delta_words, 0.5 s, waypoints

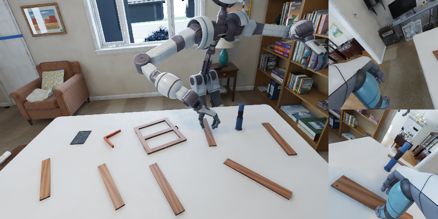R 233 713 1006, 1 100 0, 100 -1 -2, 45, tips 22 25 153, 30 91 155, 6 91 154. L 922 420 1160, 0 100 0, -47 0 88, 45, tips 21 -25 153, 30 -91 155, 6 -91 154. Base. Camera 760, -4 49 87, 100 9 0

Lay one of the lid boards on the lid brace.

R left 1 down 4 tipaway 0 open 1t500500500i500500500m500500500 L right 2 down 5 away 2 tipaway 0 open 1t500501500i500500500m500500500 B500500500
